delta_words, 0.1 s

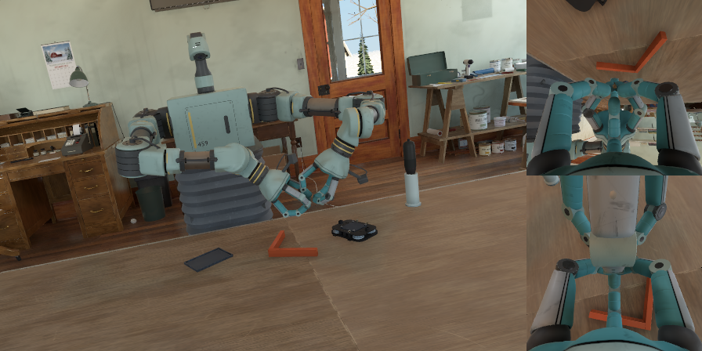R 66 387 1107, 73 68 -9, -44 37 -82, 0, tips 0 -7 131, 6 4 132, -7 4 131. L 79 365 1106, -58 81 7, 30 30 -91, 13, tips 0 14 132, 13 -7 133, -12 -7 132. Base. Camera 1247, -4 24 97, 99 15 0

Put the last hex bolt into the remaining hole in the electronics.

R right 0t500504497i497498498m503498498 L left 5 down 8 tipaway 0 open 1t500500500i500500500m500500500 B500500500
